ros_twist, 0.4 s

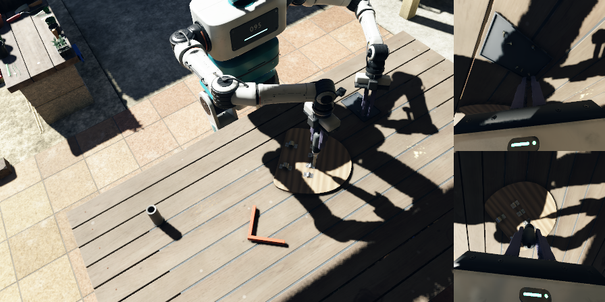R 533 -5 179, -1 0 -100, 100 -1 -1, 31. L 457 320 35, 27 -27 -92, 71 70 0, 11. Base. Camera 1113 -584 1287, -54 21 -81, 51 85 -12

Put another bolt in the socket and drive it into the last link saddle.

right_twist: {linear: {x: 0.000, y: 0.000, z: 0.000}, angular: {x: 0.00, y: 0.00, z: 0.00}}
right_gripper: {position: 0.022}
left_twist: {linear: {x: -0.006, y: 0.007, z: -0.028}, angular: {x: -0.20, y: -0.20, z: 0.01}}
left_gripper: {position: 0.011}
cmd_vel: {linear: {x: 0.000, y: 0.000}, angular: {z: 0.000}}
